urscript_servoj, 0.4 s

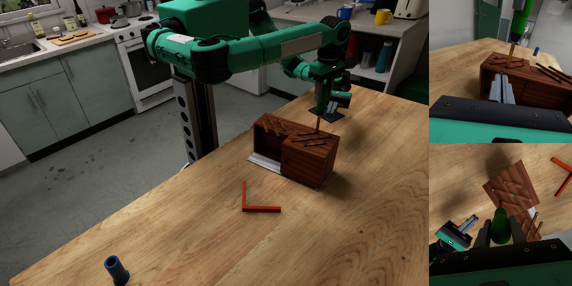R joints 96 13 -90 85 -85 91 84, 602 29 1079, 1 0 -100, -21 -98 0, 34. L joints 16 35 -22 102 107 -49 -67, 588 135 952, 34 -93 -13, -94 -34 0, 2. Torso joints 678. Base. Camera 1002 -740 1544, -63 47 -61, 65 75 -10
servoj([1.6735, 0.2214, -1.5780, 1.4751, -1.4801, 1.5909, 1.4653]) # right
rq_move(176) # right
servoj([0.2711, 0.6025, -0.3784, 1.7723, 1.8662, -0.8538, -1.1692]) # left
rq_move(251) # left
set_torso([0.678])
set_base([0.000, 0.000, 0.0000])

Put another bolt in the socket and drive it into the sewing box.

servoj([1.7380, 0.2132, -1.5343, 1.4543, -1.4237, 1.6572, 1.4522]) # right
rq_move(254) # right
servoj([0.2695, 0.6037, -0.3774, 1.7754, 1.8663, -0.8530, -1.1685]) # left
rq_move(255) # left
set_base([0.000, 0.000, -0.0004])
